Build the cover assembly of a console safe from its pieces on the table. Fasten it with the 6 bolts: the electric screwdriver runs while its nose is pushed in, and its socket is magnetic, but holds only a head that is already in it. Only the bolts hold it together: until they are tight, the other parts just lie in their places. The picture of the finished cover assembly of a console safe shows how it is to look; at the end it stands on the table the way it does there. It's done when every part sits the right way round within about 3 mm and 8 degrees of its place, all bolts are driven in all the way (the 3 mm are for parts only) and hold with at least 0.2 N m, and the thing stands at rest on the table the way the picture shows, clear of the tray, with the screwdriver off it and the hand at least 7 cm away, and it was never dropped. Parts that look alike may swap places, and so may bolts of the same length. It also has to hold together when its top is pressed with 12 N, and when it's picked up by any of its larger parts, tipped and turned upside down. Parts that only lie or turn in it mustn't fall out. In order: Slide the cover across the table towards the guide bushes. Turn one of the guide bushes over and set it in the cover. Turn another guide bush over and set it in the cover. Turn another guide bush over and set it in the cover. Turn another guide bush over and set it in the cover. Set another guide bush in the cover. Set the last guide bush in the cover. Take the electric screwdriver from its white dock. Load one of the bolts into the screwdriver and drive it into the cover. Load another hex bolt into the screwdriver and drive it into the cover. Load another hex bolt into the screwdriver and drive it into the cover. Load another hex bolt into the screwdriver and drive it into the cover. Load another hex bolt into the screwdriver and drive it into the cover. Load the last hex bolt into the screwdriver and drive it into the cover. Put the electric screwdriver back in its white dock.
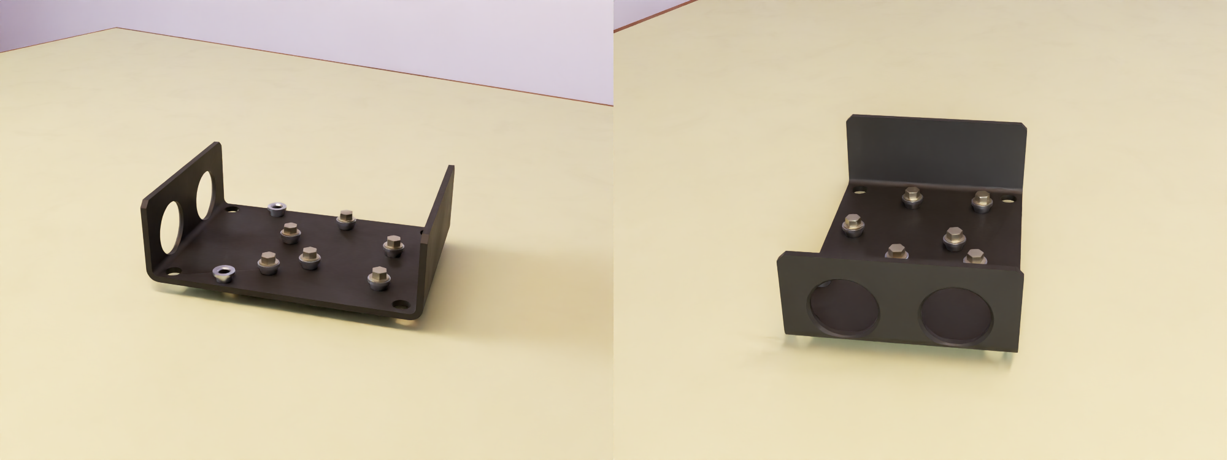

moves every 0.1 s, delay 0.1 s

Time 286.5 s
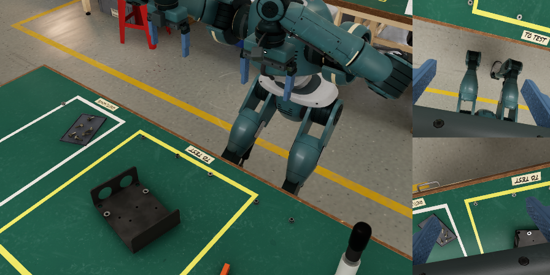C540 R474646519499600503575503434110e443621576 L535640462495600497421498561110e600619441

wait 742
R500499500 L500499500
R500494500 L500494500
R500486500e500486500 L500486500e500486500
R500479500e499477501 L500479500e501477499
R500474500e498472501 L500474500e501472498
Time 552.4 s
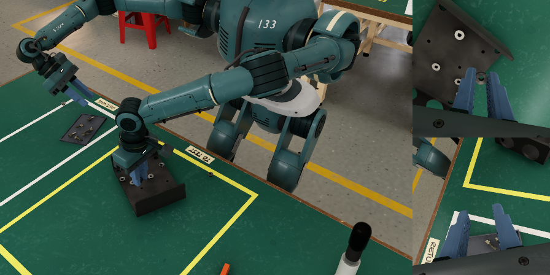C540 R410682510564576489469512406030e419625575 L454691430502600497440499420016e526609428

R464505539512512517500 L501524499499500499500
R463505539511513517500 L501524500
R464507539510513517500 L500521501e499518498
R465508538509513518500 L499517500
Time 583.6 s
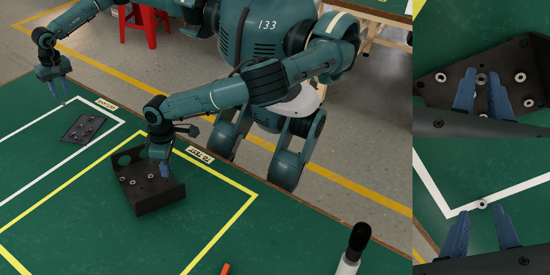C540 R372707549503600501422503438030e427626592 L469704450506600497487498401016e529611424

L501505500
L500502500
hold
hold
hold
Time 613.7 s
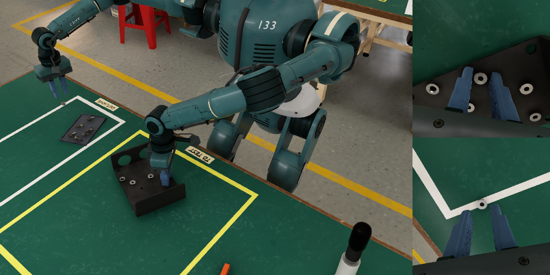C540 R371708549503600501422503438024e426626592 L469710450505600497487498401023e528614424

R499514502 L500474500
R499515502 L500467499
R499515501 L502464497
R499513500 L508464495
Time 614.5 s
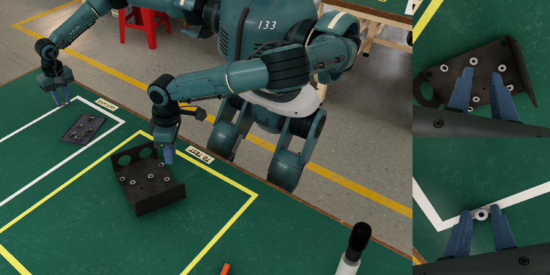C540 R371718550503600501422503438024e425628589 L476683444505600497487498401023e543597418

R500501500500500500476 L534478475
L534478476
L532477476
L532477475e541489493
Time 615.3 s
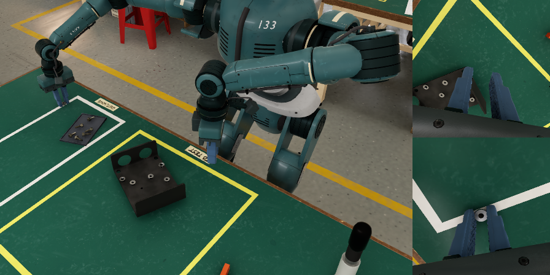C540 R371718549503600501422503438015e425628589 L505663422505600497487498401023e581589410

L534483474500507500535e541502501
L535487475500514500500
L537491475500520499500
L537494475500526499500
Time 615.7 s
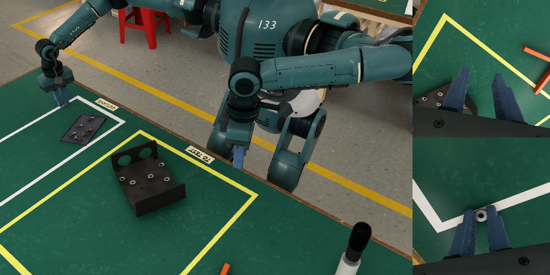C540 R371718550503600501422503438015e425628589 L520656411504600496471498404039e599592410

L537497475500531499500
L539498474500534499500
L540497472500534500500e534517509
L540498473500533500500
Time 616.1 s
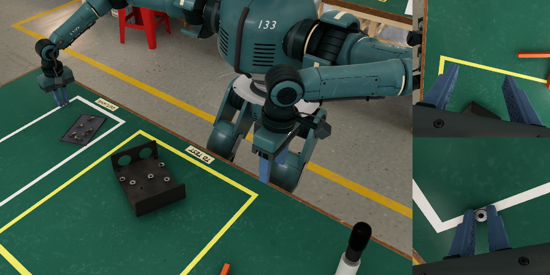C540 R371718550503600501422503438015e425628589 L537654401503600495431498428058e615600413

L541499474499534499500
L540500474499534499500
L539500473500534500500
L539500472500534500500
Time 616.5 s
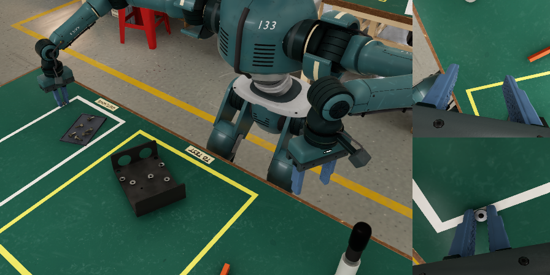C540 R371718550503600501422503438015e425628589 L554654391499600494405498470058e627609418

L539499473500533499500
L535498477500529499500
L530497481499524499500
L521497486499518500500
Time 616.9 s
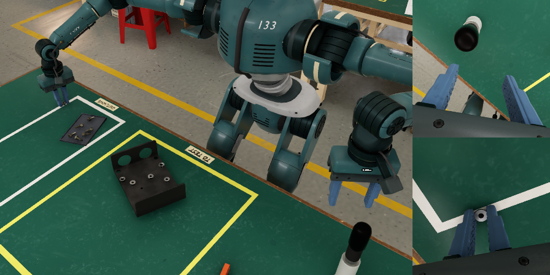C540 R371718550503600501422503438015e425628589 L571653381497600495401498516058e633615421

L512498491500512500500
L505500495
hold
L500500500
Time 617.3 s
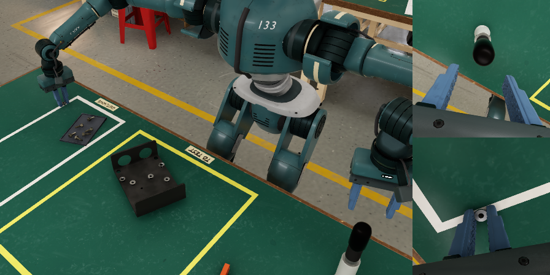C540 R371718550503600501422503438015e425628589 L576653377496600496405498530058e634616422

hold
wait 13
R500497500
R500492500
R500485500
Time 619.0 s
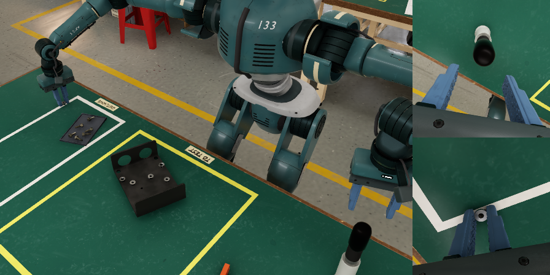C540 R371717549503600501422503437015e425627589 L576653378496600495405498530058e634615422

R500478501
R500471502
R501465501
R503464498
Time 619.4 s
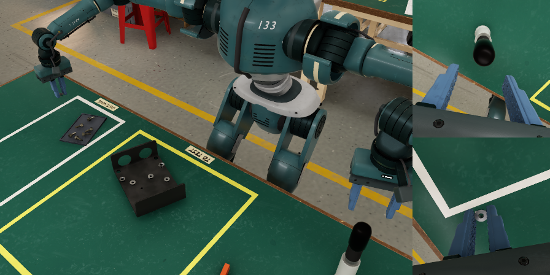C540 R371705550502600501422502437015e427625593 L576653378496600495405498530058e634615422

R506468491
R511476483
R517484475
R524491469
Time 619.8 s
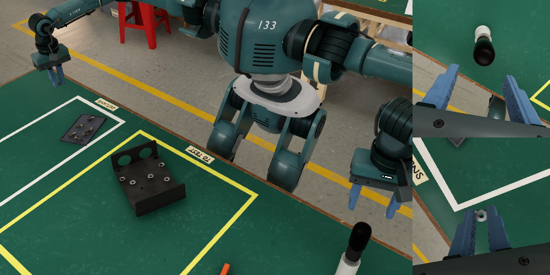C540 R376693543502600501422502438015e428624594 L576653378496600495405498530058e634615422

R529497463
R530500461
R529501462
R529500463
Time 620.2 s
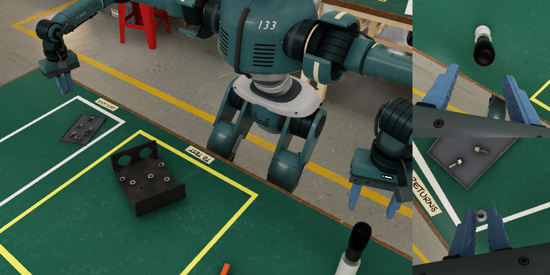C540 R388693527502600501422502438015e426625591 L576653377496600495405498530058e634615422

R529499463e491498484
R529498463
R529498464
R530498464
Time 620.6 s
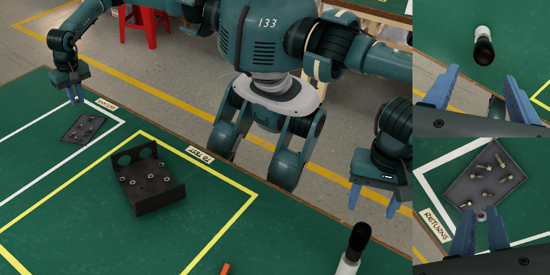C540 R401692511502600501422502438015e422625583 L576653377496600495405498530058e634615422

R531498463e489500474
R531499461
R532499460
R532499461e490500464
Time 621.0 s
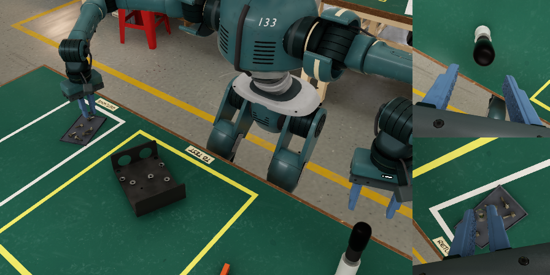C540 R415691494502600501422502438015e417626570 L576653378496600495405498530058e634614422

R531498462
R530497462
R530498462
R530500463
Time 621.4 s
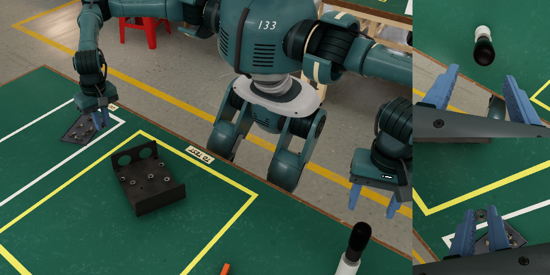C540 R428691478502600501422502438015e414626553 L576652378496600495405498530058e634615422

R530499462
R529499462
R529500462e507499457
R530500461
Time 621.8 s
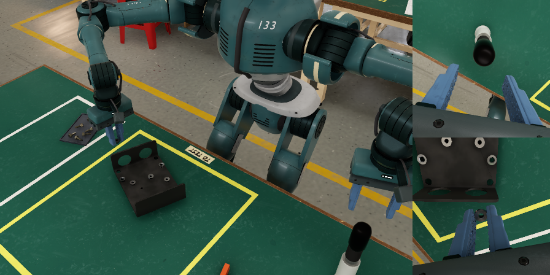C540 R441690461502600501422502438015e416626534 L576653377496600495405498530058e634615422

R530500461
R527502465
R521505473
R515511483
